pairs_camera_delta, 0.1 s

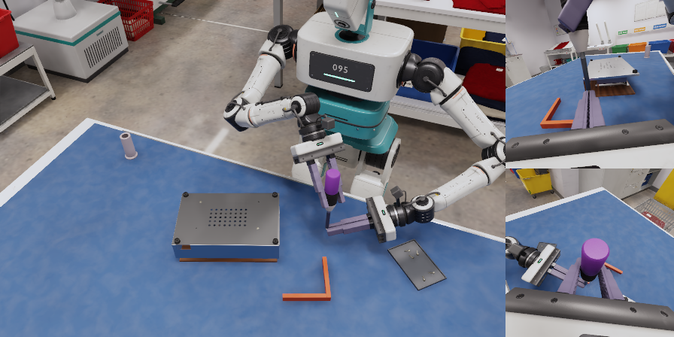R 208 84 1136, 28 96 2, -94 28 -22, 36. L 222 175 1244, -96 24 12, -8 -69 72, 2. Base. Camera 1111, -5 -71 -70

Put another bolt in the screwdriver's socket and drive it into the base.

R: position x=+0 y=-2 z=-1 grip=-36 | L: position x=+0 y=-2 z=-1 rotation rx=-0.1 ry=-0.3 rz=+0.5 grip=-2 | base forward=+0 left=+0 turn_left=+0.0
